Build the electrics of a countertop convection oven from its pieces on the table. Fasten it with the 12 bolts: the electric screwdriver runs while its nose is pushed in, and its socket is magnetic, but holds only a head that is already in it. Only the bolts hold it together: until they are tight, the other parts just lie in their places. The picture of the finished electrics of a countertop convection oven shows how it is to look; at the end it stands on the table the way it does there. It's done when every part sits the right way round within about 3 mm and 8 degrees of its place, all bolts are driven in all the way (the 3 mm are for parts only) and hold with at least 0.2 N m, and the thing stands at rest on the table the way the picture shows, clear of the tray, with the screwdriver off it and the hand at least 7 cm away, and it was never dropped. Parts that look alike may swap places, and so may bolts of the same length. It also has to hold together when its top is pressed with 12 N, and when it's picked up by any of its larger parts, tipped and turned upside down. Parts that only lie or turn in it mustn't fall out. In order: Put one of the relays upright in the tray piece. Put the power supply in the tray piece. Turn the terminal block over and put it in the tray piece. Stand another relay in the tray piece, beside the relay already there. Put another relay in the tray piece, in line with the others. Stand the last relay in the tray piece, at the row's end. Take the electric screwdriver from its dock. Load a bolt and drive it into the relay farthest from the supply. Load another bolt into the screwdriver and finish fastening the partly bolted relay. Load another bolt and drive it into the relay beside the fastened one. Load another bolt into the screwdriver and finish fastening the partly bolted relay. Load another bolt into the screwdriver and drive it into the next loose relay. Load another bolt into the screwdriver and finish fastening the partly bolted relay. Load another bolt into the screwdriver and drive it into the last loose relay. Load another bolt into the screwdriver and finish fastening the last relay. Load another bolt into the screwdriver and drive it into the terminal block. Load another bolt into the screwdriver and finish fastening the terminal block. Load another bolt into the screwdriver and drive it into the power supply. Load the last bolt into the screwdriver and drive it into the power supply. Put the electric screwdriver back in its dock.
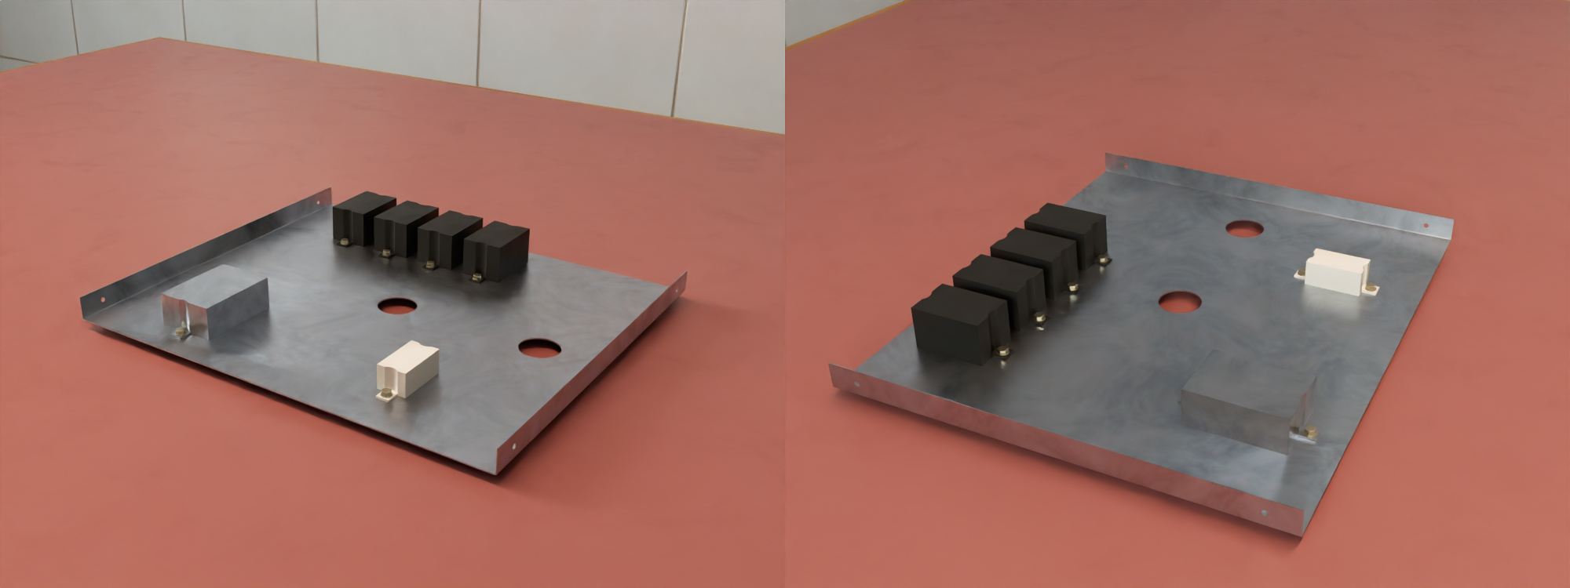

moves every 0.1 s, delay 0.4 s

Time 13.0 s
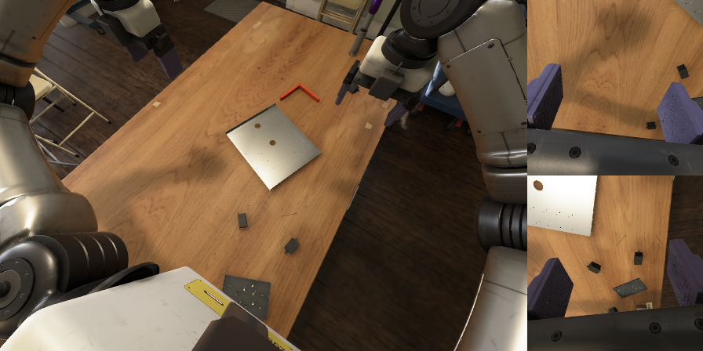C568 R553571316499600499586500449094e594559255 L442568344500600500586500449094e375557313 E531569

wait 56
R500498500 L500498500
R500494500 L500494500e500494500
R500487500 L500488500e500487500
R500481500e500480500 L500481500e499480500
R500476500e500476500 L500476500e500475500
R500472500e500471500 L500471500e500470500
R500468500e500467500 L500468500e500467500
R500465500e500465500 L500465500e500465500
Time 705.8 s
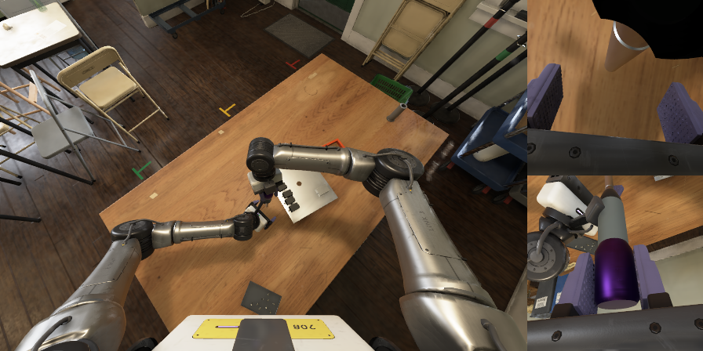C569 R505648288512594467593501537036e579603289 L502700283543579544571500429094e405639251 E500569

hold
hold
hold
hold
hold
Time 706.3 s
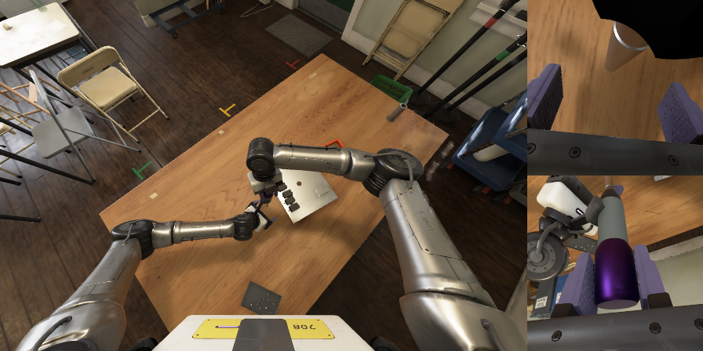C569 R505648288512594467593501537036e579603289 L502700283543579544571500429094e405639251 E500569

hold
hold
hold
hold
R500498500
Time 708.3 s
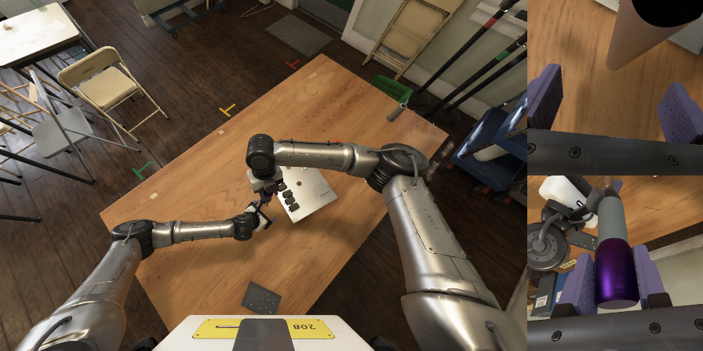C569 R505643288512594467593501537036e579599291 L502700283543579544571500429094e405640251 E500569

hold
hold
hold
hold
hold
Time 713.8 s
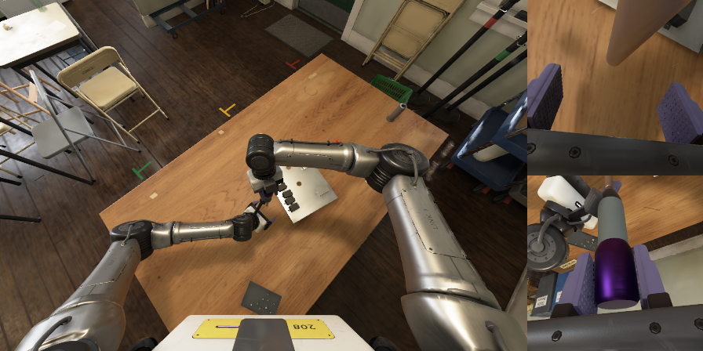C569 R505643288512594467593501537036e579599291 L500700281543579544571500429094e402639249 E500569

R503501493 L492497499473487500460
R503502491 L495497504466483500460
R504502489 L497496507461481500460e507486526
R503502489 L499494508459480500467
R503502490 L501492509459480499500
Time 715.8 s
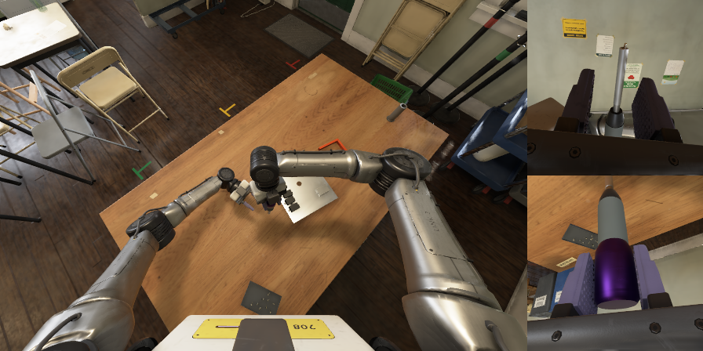C569 R507645280512593467593501537036e582601289 L495687287580511440560497580040e418641257 E500569

hold
hold
hold
hold
hold
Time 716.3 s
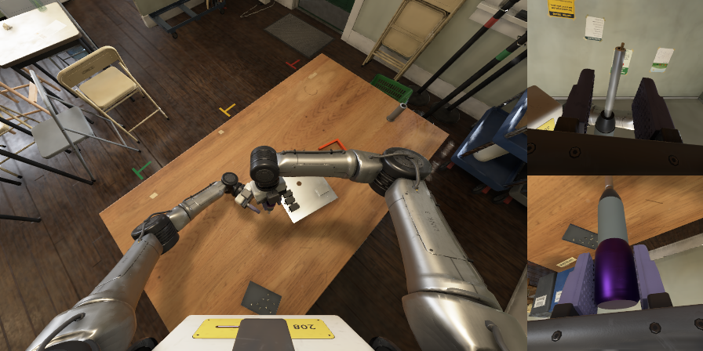C569 R507645280512594467593501537036e582601289 L500686284581507442558500582040e419643255 E500569

hold
hold
hold
hold
hold
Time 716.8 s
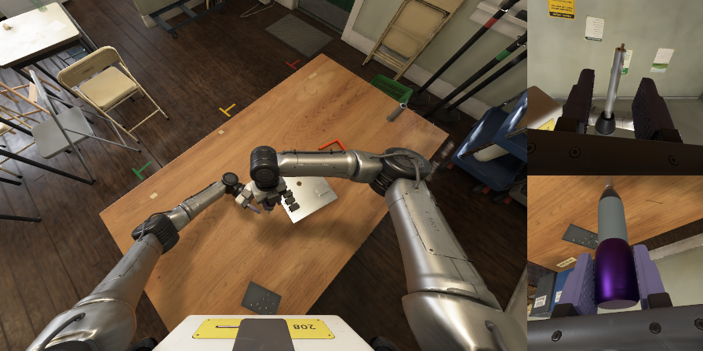C569 R507645280512594467593501537036e582601289 L500686284581507442558500582040e419643255 E500569

hold
hold
hold
hold
hold
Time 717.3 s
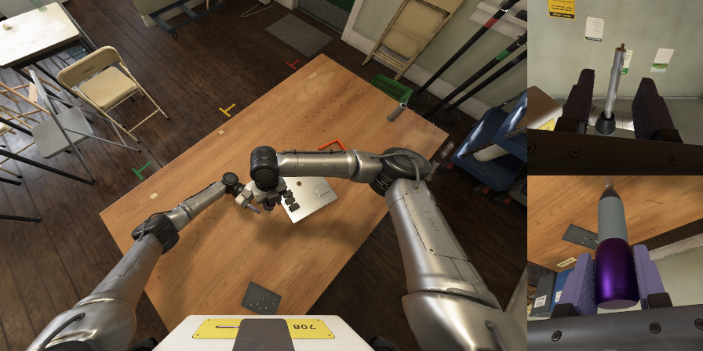C569 R507645280512594467593501537036e582601289 L500686284581507442558500582040e419643255 E500569

hold
hold
hold
hold
hold
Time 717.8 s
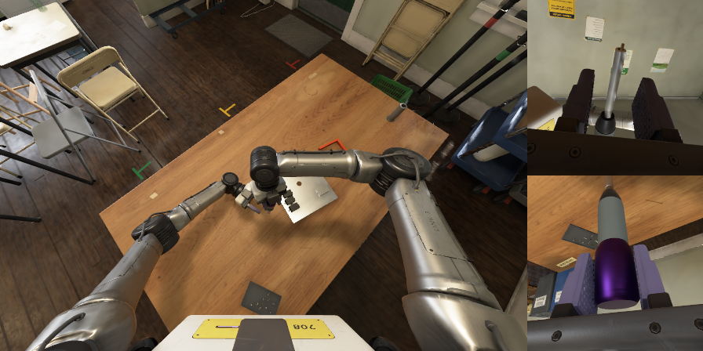C569 R507645280512594467593501537036e582601289 L500686284581507442558500582040e419643255 E500569

hold
hold
hold
hold
hold
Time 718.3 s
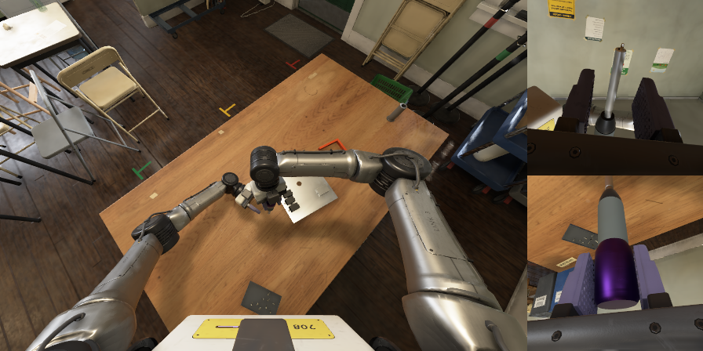C569 R507645280512594467593501537036e582601289 L500686284581507442558500582040e419643255 E500569

hold
hold
hold
hold
hold
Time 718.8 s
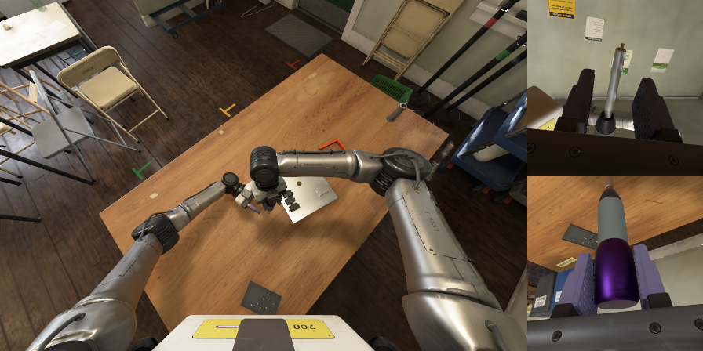C569 R507645280512594467593501537036e582601289 L500686284581507442558500582040e419643255 E500569

hold
hold
hold
hold
hold
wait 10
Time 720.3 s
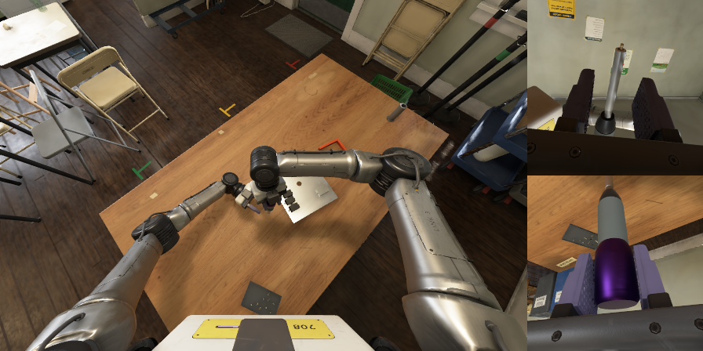C569 R507645280512594467593501537036e582601289 L500686284581507442558500582040e419643255 E500569

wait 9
L500500500500500500486
L502500499
L504500498
L508500495
L511500493
L514500492
L514500492
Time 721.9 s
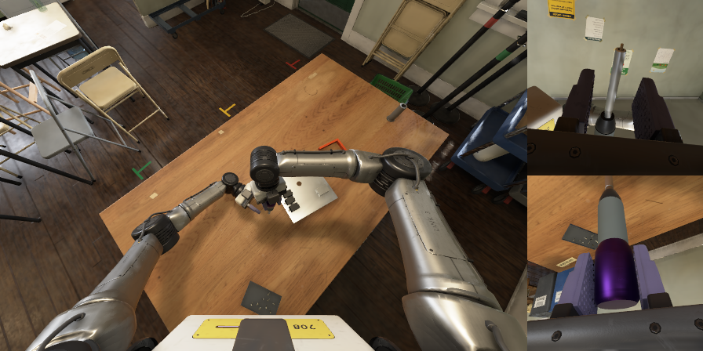C569 R507645280512594467593501537036e582601289 L501686284581507442558500582040e419643255 E500569

L513501493
L511501494
L508501496
L505500497
hold
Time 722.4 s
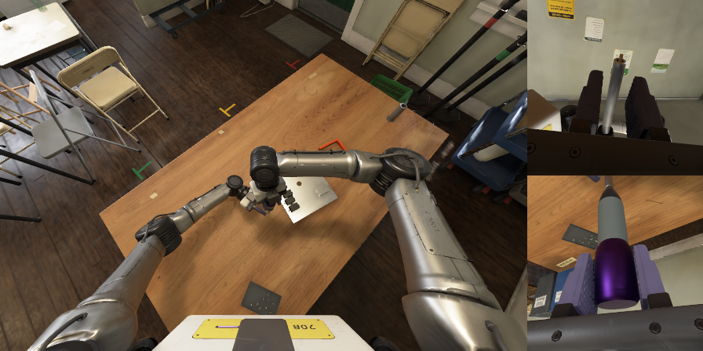C569 R507645280512594467593501537036e582601289 L508686280581507442558500582026e421645253 E500569

hold
hold
L500500500500500500474
hold
hold
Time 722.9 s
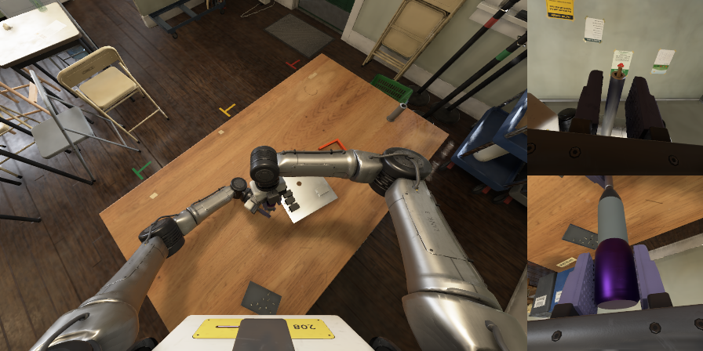C569 R507645280512594467593501537036e582601289 L510686278581507442558500582026e422645253 E500569

hold
hold
hold
hold
R500500500
hold
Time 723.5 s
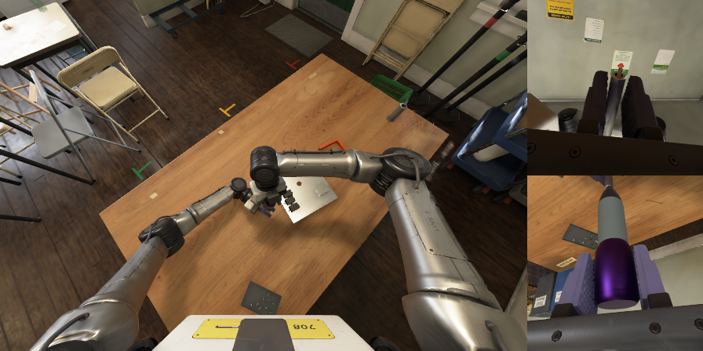C569 R507645280513594467593500537036e582601289 L510687278581507442558500582011e422645253 E500569

hold
hold
hold
hold
hold
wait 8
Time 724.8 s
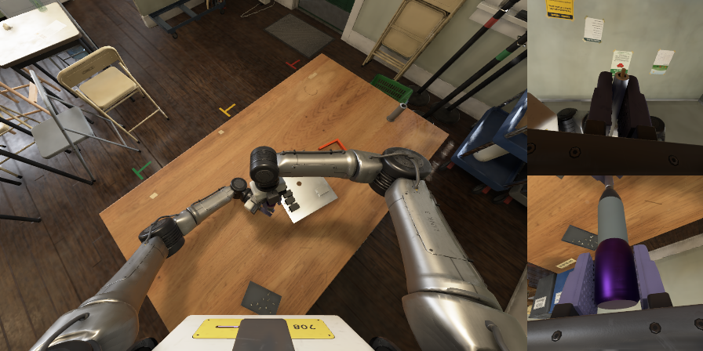C569 R507645280513594468593500537036e582601289 L510687278581507442558501582010e422645253 E500569

hold
R500499500498500501500
hold
hold
hold
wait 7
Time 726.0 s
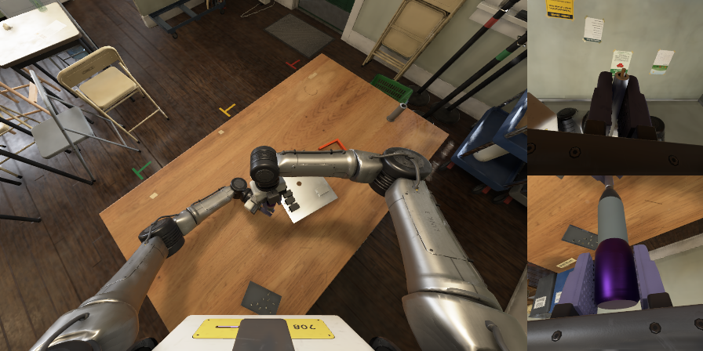C569 R507645280513594467593500537036e582601289 L510687278581507442558501582010e422645253 E500569

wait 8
R499500499500500500520
hold
R500500500
hold
hold
hold
hold
hold
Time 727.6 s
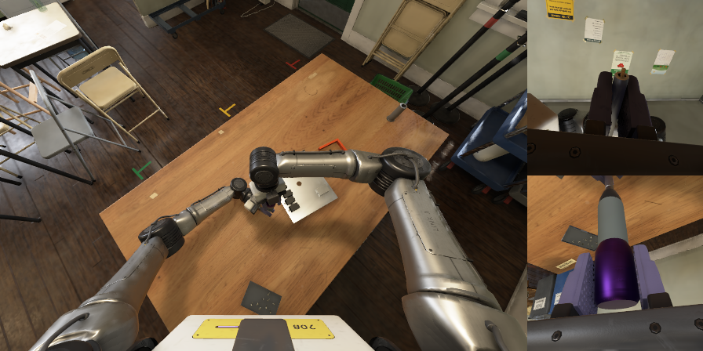C569 R507645280513594468593500537043e582601289 L510687278581507442558500582010e422645253 E500569

hold
R500502499501500501500
R501504499502500501500
R501505498503500501500
R500505499504500501500
R500505498503500501500
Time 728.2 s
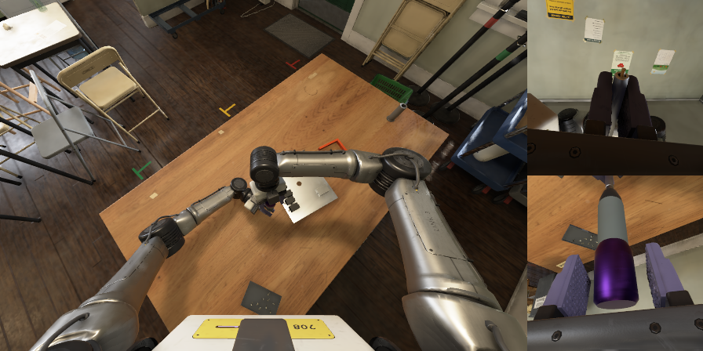C569 R507645280512594468593501537056e582601289 L510687278581507442558500582010e422645253 E500569

R500504499503500501500
hold
R500501500
hold
hold
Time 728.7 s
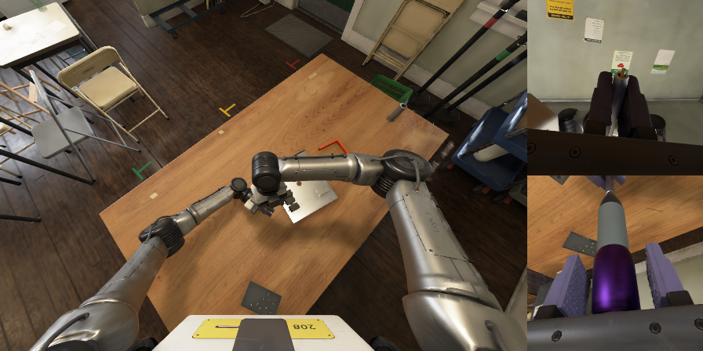C569 R507648279510596473593500537056e584602288 L510687278581507442558500582010e422645253 E500569

hold
hold
hold
hold
hold
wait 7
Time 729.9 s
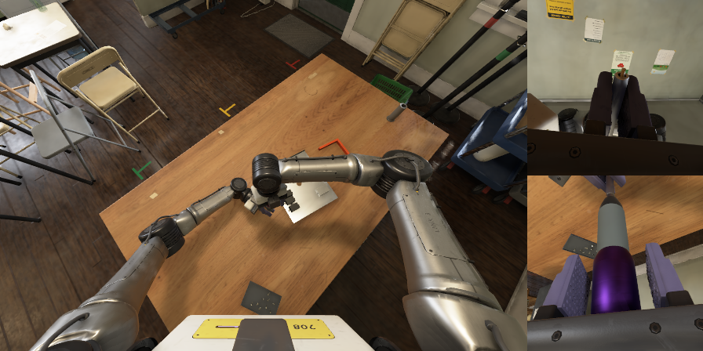C569 R507648279510596473593500537056e584603288 L510687278581507442558500582010e422645253 E500569

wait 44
R501501500
R501502499
R500502499
hold
hold
R500500500501500500460
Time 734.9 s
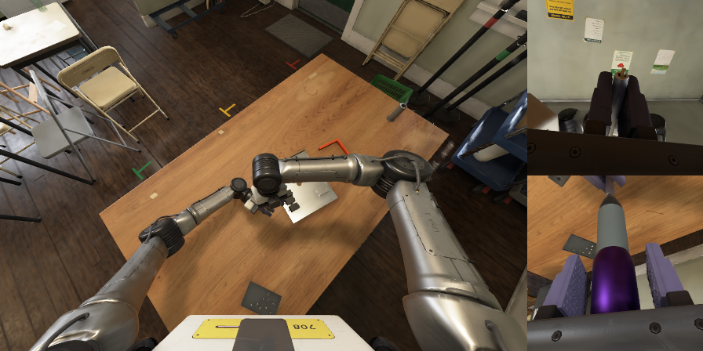C569 R507649279510596473593500537056e584603288 L510687278581507442558500582010e422645253 E500569

R500500500501500500460
R500500500500500500460
hold
hold
R500500500500500500460
R500500500500500500461
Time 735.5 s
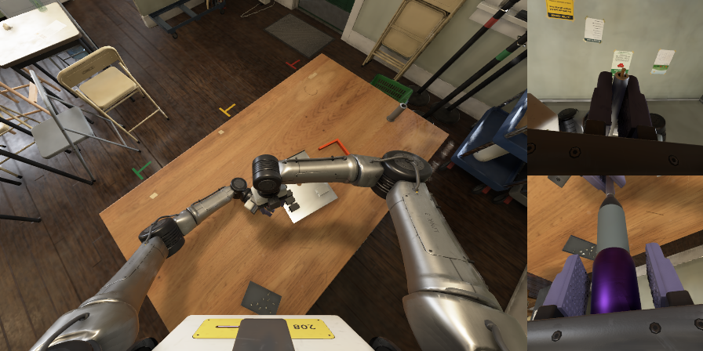C569 R507649279510596474593500537056e584603288 L510687278581507442558500582010e422645253 E500569

hold
hold
hold
hold
hold
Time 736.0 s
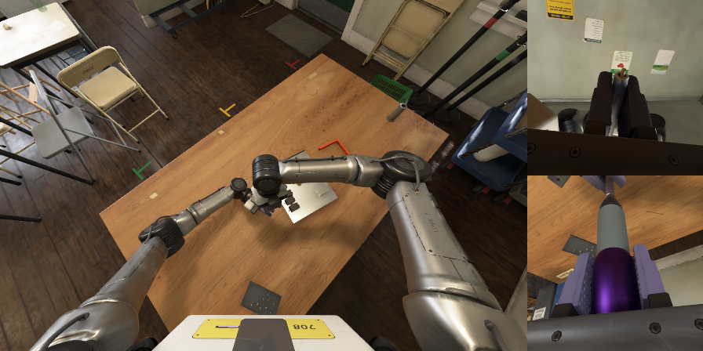C569 R507649279511596474593500537036e584603288 L510687278581507442558500582010e422645253 E500569

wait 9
L500499501500500500514
L500499501500500500510
hold
L500500500
hold
hold
hold
L499501501
L499504501
L499507501
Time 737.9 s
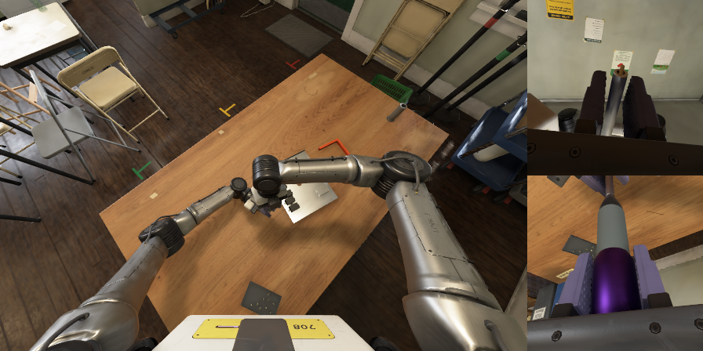C569 R507649279510596474593500537036e584603288 L510686278581507442558500582020e422645253 E500569

L499509500
L498511500
L498513500
L499513500
L499513500
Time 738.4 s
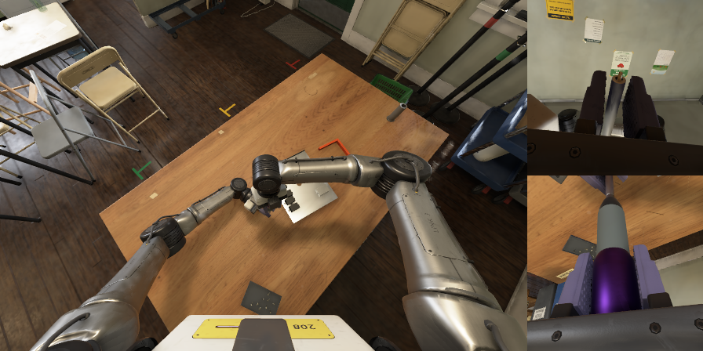C569 R507649279510596474593500537036e584603288 L509690278581507442558500582020e424646253 E500569

L498513501
L497512501
L498510501
L499509501
L500506501
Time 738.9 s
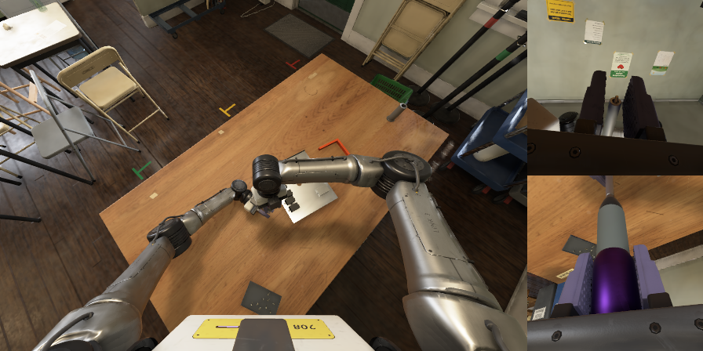C569 R507649279510596474593500537036e584603288 L508696279581506442558500582020e429646253 E500569

L500503501
hold
hold
hold
hold
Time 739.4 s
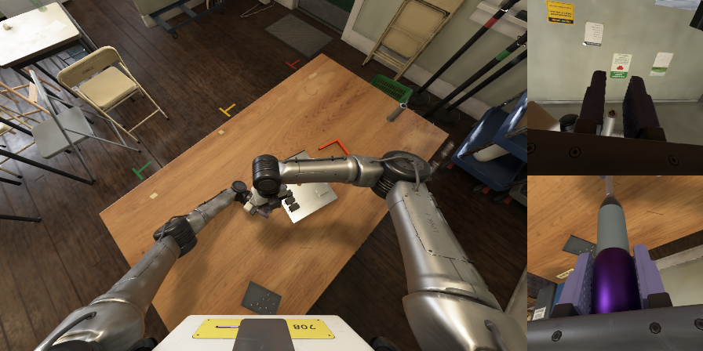C569 R507649279510596474593500537036e584603288 L508700279581507442558500582020e432647253 E500569

hold
hold
hold
hold
hold
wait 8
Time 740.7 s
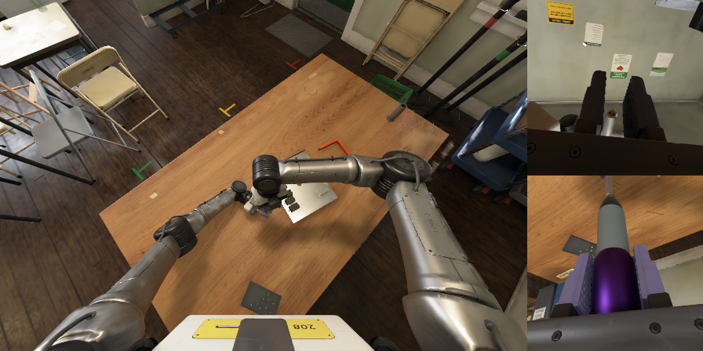C569 R507649279510596474593500537036e584603288 L508700279581507442558500582020e432647253 E500569

hold
hold
hold
hold
hold
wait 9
